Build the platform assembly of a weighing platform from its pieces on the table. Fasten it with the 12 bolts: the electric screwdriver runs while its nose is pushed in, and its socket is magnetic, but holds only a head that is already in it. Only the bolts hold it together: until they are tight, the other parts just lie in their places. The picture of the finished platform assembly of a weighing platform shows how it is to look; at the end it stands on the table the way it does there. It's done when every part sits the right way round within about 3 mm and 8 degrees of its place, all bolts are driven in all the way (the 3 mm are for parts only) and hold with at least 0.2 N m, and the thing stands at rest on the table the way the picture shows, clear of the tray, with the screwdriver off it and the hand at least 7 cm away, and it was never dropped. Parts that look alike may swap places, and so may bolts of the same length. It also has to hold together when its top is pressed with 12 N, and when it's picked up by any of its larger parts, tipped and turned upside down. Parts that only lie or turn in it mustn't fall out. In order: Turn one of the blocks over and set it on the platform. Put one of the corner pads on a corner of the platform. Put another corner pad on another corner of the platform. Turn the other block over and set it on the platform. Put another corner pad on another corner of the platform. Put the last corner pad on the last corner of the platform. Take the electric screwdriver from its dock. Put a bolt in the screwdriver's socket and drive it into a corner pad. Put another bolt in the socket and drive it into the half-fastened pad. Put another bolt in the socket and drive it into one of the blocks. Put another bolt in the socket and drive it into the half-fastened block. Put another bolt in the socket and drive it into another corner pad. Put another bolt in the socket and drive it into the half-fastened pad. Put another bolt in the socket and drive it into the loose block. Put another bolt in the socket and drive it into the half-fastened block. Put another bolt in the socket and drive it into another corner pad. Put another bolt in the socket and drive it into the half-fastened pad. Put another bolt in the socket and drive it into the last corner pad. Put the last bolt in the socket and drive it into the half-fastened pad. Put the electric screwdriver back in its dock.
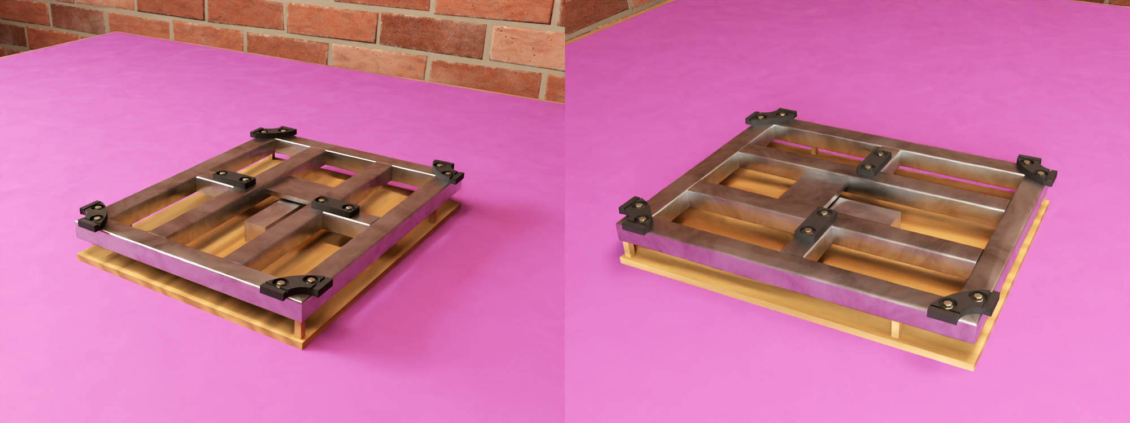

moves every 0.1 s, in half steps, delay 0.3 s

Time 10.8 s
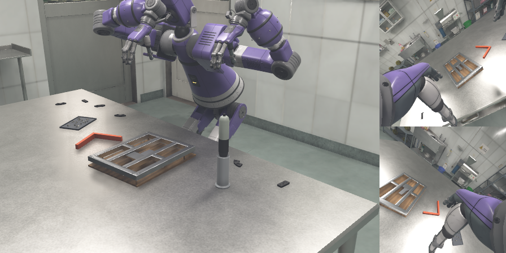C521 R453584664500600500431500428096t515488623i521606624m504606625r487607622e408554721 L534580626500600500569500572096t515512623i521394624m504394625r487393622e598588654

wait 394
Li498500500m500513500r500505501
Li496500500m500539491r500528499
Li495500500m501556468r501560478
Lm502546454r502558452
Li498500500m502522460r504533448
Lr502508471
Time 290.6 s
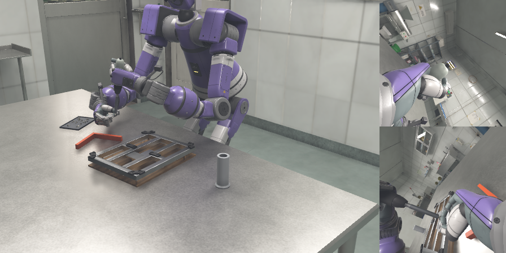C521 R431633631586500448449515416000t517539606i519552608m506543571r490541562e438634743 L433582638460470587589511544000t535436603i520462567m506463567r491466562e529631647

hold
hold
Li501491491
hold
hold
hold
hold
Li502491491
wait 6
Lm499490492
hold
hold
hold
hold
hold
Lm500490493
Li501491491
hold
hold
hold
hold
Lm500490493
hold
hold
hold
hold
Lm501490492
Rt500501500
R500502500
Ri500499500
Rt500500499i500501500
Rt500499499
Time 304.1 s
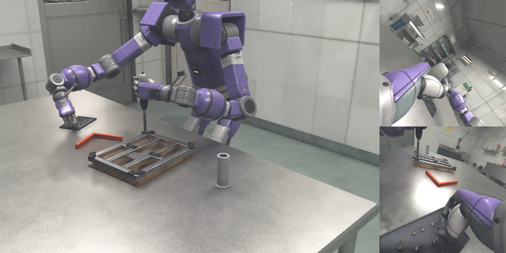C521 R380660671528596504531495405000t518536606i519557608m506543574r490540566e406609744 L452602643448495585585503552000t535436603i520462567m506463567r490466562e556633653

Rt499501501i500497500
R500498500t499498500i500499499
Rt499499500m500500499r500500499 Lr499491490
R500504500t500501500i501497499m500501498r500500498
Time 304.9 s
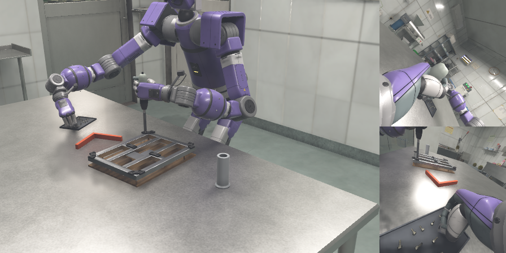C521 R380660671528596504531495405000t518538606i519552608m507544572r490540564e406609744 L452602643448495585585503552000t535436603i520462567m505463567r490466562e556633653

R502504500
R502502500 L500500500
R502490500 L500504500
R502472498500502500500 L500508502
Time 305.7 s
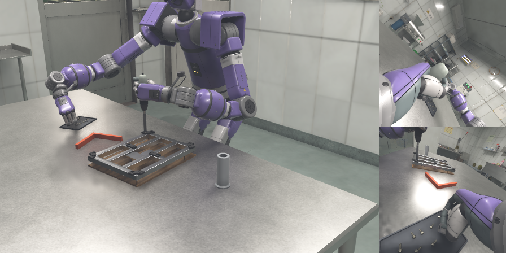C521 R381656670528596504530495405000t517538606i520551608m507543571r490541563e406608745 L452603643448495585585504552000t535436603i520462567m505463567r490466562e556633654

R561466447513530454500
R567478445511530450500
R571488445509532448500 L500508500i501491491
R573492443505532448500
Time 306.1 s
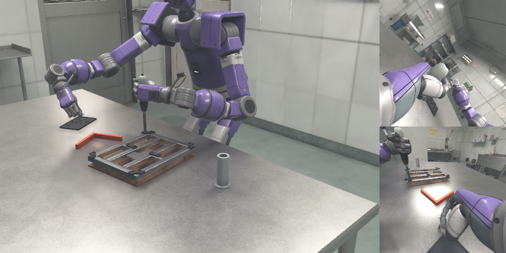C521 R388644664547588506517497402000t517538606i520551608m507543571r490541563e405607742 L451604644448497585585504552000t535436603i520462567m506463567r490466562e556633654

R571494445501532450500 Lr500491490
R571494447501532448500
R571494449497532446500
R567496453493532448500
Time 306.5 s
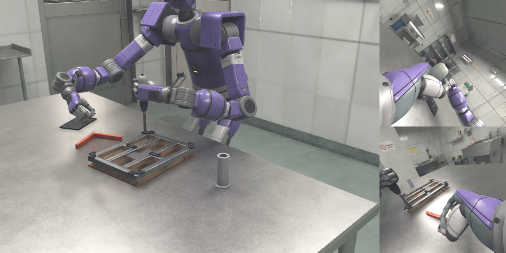C521 R407639650580560494491502400000t517538606i520551608m507543571r490541563e410613738 L451604644448497585585504552000t535436603i520462567m506463567r490466562e556633654

R559498459491530452500
R552498465489528456500 L500508500
R542498473492522468500t501502499e550532509
R532498480494514480500 Lr499491490
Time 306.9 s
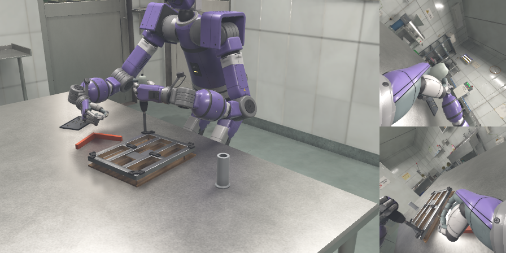C521 R421637640592530475472507404000t517538606i520551608m507543571r490541563e422624738 L451604644448497585585504552000t535436603i520462567m506463567r491466562e556633654

R518500488498506490500
hold
L500508500
hold
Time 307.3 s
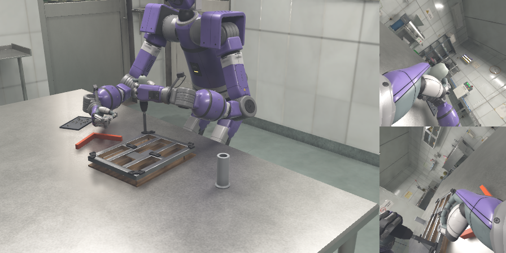C521 R430635633591504459459510410000t518538606i520551608m507543571r490541563e433631739 L451604644448497585585504552000t535436603i520462567m506463567r491466562e556633654

L500508500
hold
L498510498
hold
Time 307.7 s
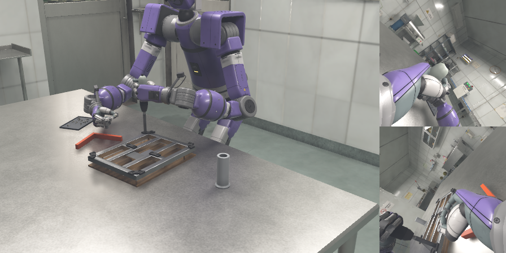C521 R431635633591503459459511410000t518538606i520551608m507543571r490541563e433632739 L451604644448497585585504552000t535436603i520462567m506463567r491466562e556633654

L500508500r498491490
hold
hold
hold
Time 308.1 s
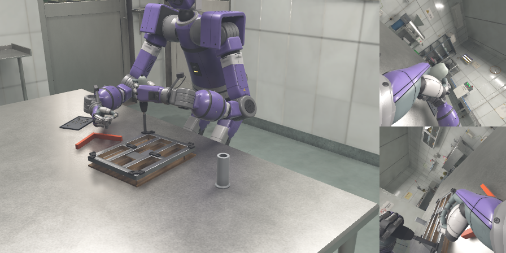C521 R431635633591503459459511410000t518538606i520551608m507543571r490541563e433632739 L451604644448497585585504552000t535436603i520462567m506463567r491466562e556633654

Lm499490493
hold
L500508500r499491490
hold
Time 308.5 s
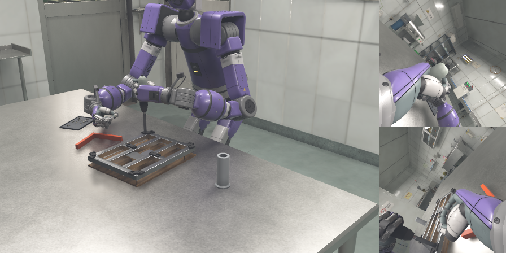C521 R431635633591503459459511410000t518538606i520551608m507543571r490541563e433632739 L451604644448497585585504552000t535436603i520462567m506463567r490466562e556633654

Lr500491490
hold
L500510500
Lm500490492
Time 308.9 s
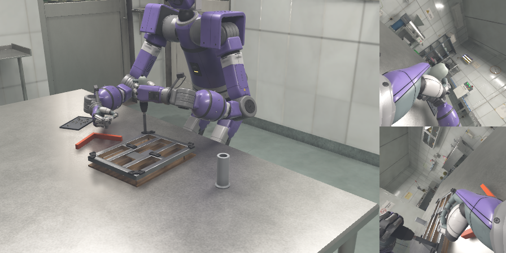C521 R431635633591503459459511410000t518538606i520551608m507543571r490541563e433632739 L451605644448497585585504552000t535436603i520462567m505463567r490466562e556633654

hold
hold
Li501491490m500490492
hold
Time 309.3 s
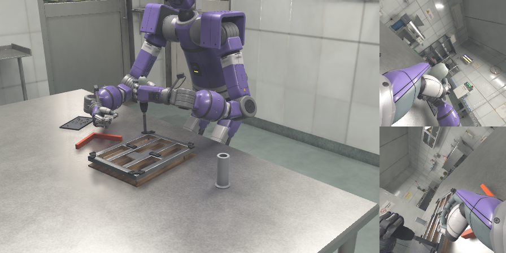C521 R431635633591503459459511410000t518538606i520551608m507543571r490541563e433632739 L451605644447497585585504553000t535436603i520462568m505462567r491466562e556633654

Lr499492489
hold
hold
hold
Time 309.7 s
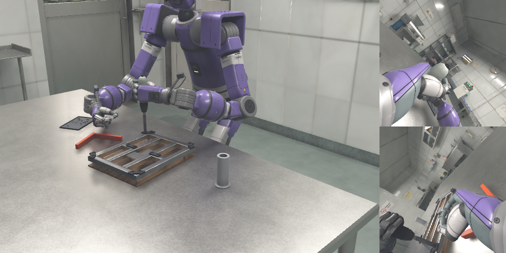C521 R431635633591503459459511410000t518538606i520551608m507543571r490541563e433632739 L451605644448497585585504552000t535436603i520462567m505463567r491466562e556633654

hold
hold
hold
hold
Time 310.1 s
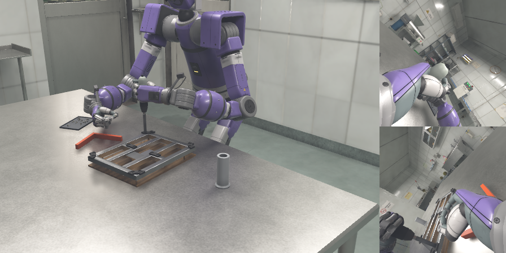C521 R431635633591503459459511410000t518538606i520551608m507543571r490541563e433632739 L451605644448497585585504552000t535436603i520462567m505463567r491466562e556633654

hold
hold
hold
hold
Rt500501499
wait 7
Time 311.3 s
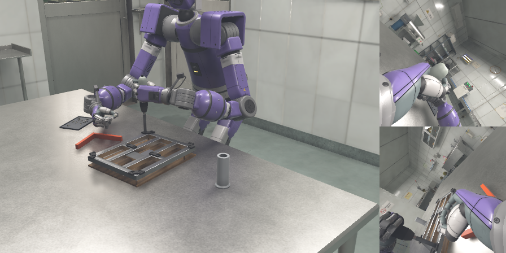C521 R431635633591503459459511410000t518538606i520551608m507543571r490541563e433632739 L451605644448497585585504552000t535436603i520462567m505463566r491466562e556633654

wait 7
Lm501490493
hold
hold
hold
hold
Lm499490492
hold
hold
Li502491490
hold
hold
L500502498i501491490
L502496496
L502490496m500490493r499491490
L502482496
L502462498502500502500
L500448500
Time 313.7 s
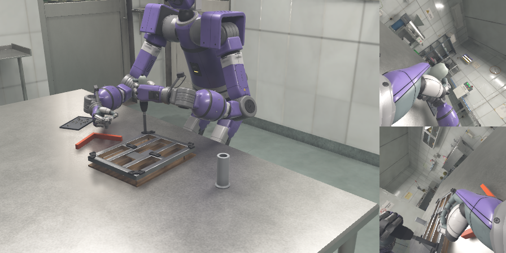C521 R431635633591503459459511410000t518538606i520551608m507543571r490541563e433632739 L451604644448497585585504552000t535436603i520462567m505463566r491466562e556633654

L494432496504504506500
L486420488508506510500
L480418482512510516500
L474422478514512520500i501491490
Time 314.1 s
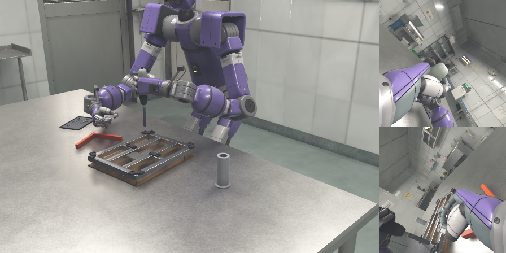C521 R431635633591503459459511410000t518538606i520551608m507543571r490541563e433632739 L451595643448494585585504552000t535436603i520462567m506463567r490466562e556632651

L470430476516512520500
L470436476516512520500
L474450478512508516500
L478458480508504510500
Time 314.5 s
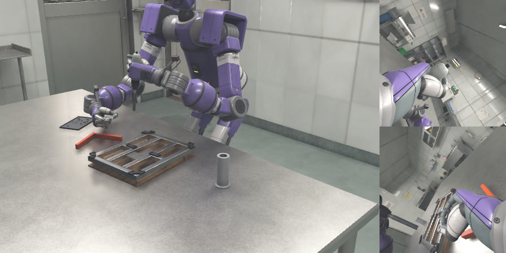C521 R431635632591503459459511410000t518538606i520551608m507543571r490541563e433632739 L448579640456481588588509547000t535436603i520462567m506463567r490466562e545630644

L484468484504502506500
L488474488
L492486494
hold
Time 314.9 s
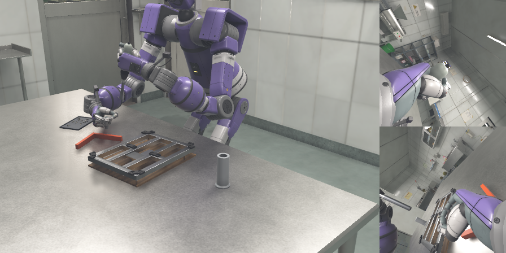C521 R431635632591503459459511410000t518538606i520551608m507543571r490541563e433632739 L442567635465468588590515542000t535436603i520462567m506463567r490466562e531628641

hold
hold
hold
hold
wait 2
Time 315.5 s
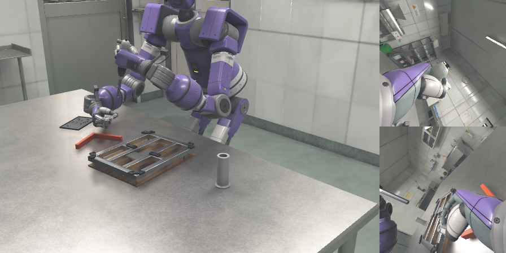C521 R431635632591503459459511410000t518538606i520551608m507543571r490541563e433632739 L440564633465467588590516541000t535436603i520462567m506463567r490466562e528626639

hold
hold
hold
hold
hold
hold
hold
Li501491491r500491490
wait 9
Lr499491491
hold
hold
hold
hold
hold
hold
Lr499491490
hold
hold
hold
hold
hold
Li501491490
hold
hold
Lm499490492
hold
hold
hold
hold
hold
Lm500490493
hold
hold
hold
hold
hold
Lm501490493
hold
Lr499492489
hold
hold
hold
hold
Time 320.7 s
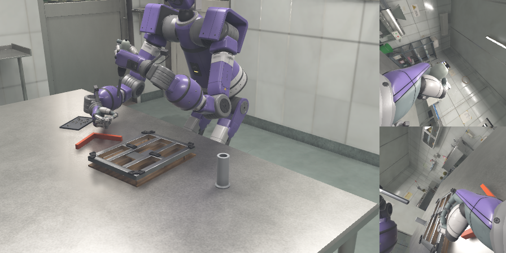C521 R431635632591503459459511410000t518538606i520551608m507543571r490541563e433632739 L440564633465467588590516542000t535436603i520462567m506463567r490466562e529626639

Lr499491490
Lm499490492
hold
hold
hold
Lm500490493
hold
Lr500491490
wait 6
Lr499491491
hold
hold
hold
L498502500
L494512502500496498500
L488520504502488496500
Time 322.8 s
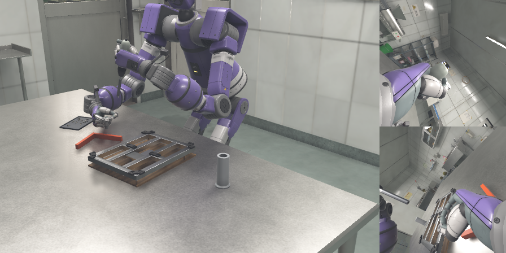C521 R431635632591503459459511410000t518538606i520551608m507543571r490541563e433632739 L440564633465467588590516542000t535436603i520462567m505463567r491466562e529626639

R500500500500500498500 L484526506504478494500m501490493
R500500500502502498500 L480530506504472492500
R500500500502502498500 L478532504506468492500
R500500500502500498500 L478532500506466492500m500490493
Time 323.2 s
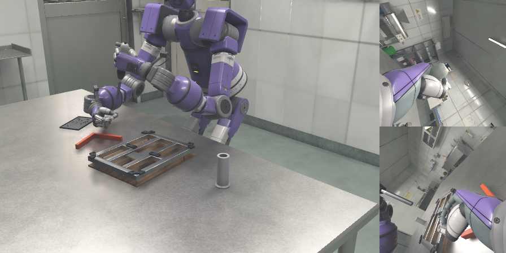C521 R431635632591503459459511410000t518538606i520551608m507543571r490541563e433632739 L438567634459466585587513547000t535436603i520462567m505463567r491466562e529628641

R500500500502500498500 L480532498508464492500
R502500500502502498500 L484528498508466494500
R502500500502502498500 L486526496508468494500
L490522496506474496500
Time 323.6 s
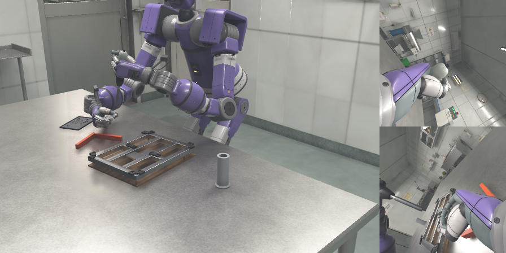C521 R431635632591502458458513410000t518538606i520551608m507543571r490541563e433632740 L433574633438466571574506567000t535436603i520462567m506463567r491466562e535632647

L492518498504484496500
L496512500502490498500m499490493
L498504500
hold
